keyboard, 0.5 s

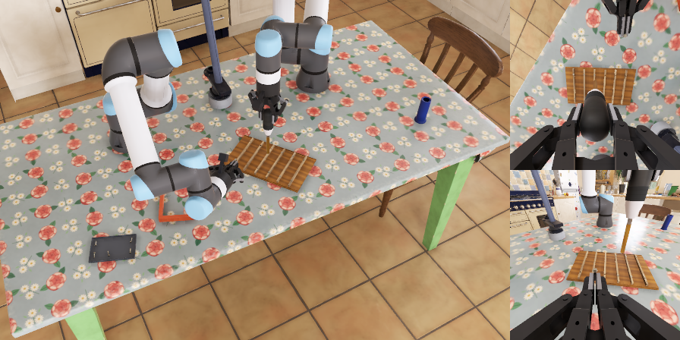R -91 1232 1159, 32 32 89, 94 0 -34, 2. L 28 1097 1263, 0 100 -2, -91 1 42, 36. Camera 2151, -1 73 68, 100 1 0

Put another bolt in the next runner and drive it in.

R> d69 f64 w54 i10 q20 l2 x2 L> a33 f3 w15 q15 x9
